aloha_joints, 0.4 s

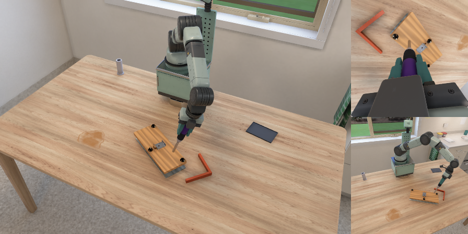R joints -33 48 1 73 -17 69 15, 497 231 243, 1 -30 -95, 45 -85 28, 30. Camera 1369 608 1160, -68 -32 -66, -44 90 1
[-0.575, 0.845, 0.023, 1.282, -0.303, 1.196, 0.259, 0.32]

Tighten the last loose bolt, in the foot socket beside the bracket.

[-0.394, 0.732, 0.027, 1.456, -0.193, 1.052, 0.239, 0.00]
